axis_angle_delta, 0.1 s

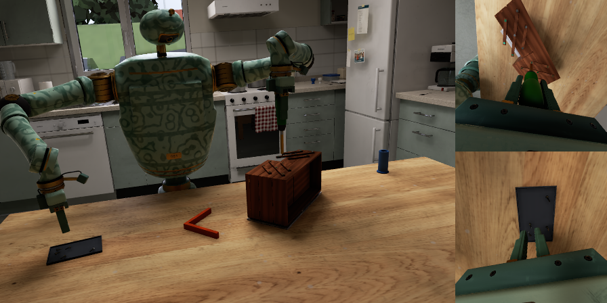R 487 -345 77, 0 7 -100, 94 35 2, 16. L 442 347 332, 0 -1 -100, 100 0 0, 35. Base. Camera 1479 -29 538, -94 18 -28, 20 98 -7

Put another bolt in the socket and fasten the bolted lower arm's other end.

right position: 0.0 -0.8 -2.9; rotation: -0.97 -0.02 0.25 3.9
left position: 0.1 0.0 -0.7; rotation: 0.97 -0.23 0.09 0.2; gripper: 2.5
